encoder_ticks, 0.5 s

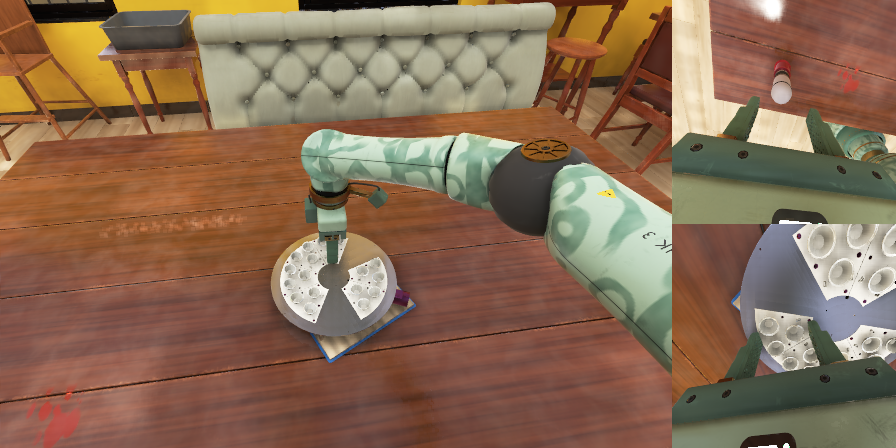R joints 93 6 -104 53 119 -88 -14, 602 -61 808, 0 0 -100, -100 5 0, 60. L joints 70 101 -52 99 137 -119 -140, 347 582 1007, 0 0 -100, 1 -100 0, 62. Torso joints 268. Base. Head -8 46. Camera 176 -11 1304, 69 -10 -71, -14 -99 0
3105,2116,861,2653,3399,1052,1893,60,2840,3202,1452,3173,3609,698,459,62,268,0,0,2048,1957,2567

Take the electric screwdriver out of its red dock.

3112,2121,862,2665,3403,1046,1900,55,2840,3202,1452,3173,3609,698,459,62,268,0,0,2048,1957,2567
